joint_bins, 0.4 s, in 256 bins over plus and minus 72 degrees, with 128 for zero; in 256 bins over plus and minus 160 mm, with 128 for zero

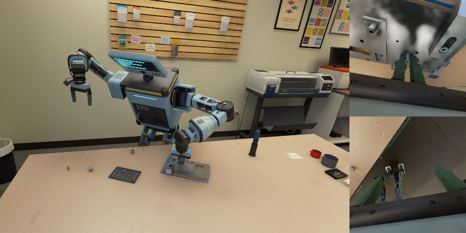R joints 10 128 36 116 126 -82 43, 415 -311 291, 0 0 -100, 0 -100 0, 110. L joints 132 66 -120 110 -76 84 -134, 386 358 39, -36 -5 -93, 11 -99 1, 11. Torso joints 354. Base. Camera 1358 619 731, -88 -29 -38, -34 94 7

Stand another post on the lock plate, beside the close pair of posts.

128 128 128 128 128 128 128 255 128 128 128 128 128 128 128 60 128 128 128 128
